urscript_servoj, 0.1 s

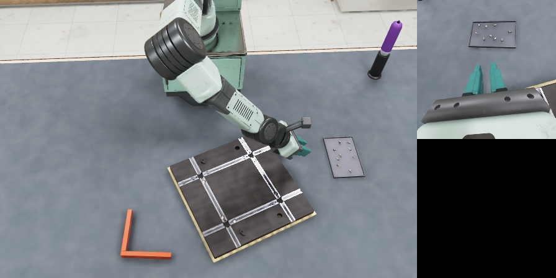R joints 10 69 40 116 50 9 36, 328 284 68, -17 67 -72, 97 25 0, 20. Camera 1001 -31 1071, -58 3 -81, 5 100 0
servoj([0.1706, 1.1981, 0.7046, 2.0300, 0.8651, 0.1522, 0.6198])
rq_move(202)

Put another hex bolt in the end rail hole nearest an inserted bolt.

servoj([0.1817, 1.3514, 0.8133, 1.9689, 0.8595, 0.1237, 0.5667])
